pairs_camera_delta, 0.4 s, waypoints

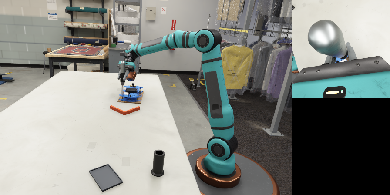R -161 -126 1412, -30 86 -41, -93 -17 33, 32. Base. Camera 534, 5 -94 -34

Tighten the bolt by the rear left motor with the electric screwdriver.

position x=-1 y=+4 z=+1 rotation rx=+0.2 ry=+0.5 rz=+0.1 grip=-31 | base forward=+0 left=+0 turn_left=+0.0
